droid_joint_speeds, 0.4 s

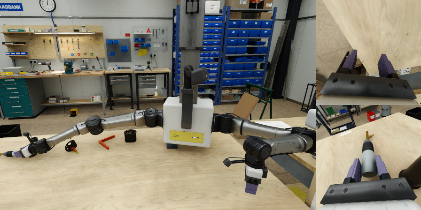R joints 70 77 -95 31 -151 34 91, 346 -1013 49, 9 -94 -32, -100 -9 0, 37. L joints 101 60 -89 117 -81 97 -43, 450 290 138, 0 0 -100, -99 17 0, 56. Torso joints 129. Base. Camera 1128 60 689, -92 -21 -32, -22 97 -1

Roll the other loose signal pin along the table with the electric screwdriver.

[-0.07, -0.05, -0.01, -0.07, 0.02, -0.02, 0.05, 1.00, 0.00, 0.00, 0.00, 0.00, 0.00, 0.00, 0.00, 0.41, 0.000, 0.000, 0.000, 0.000]
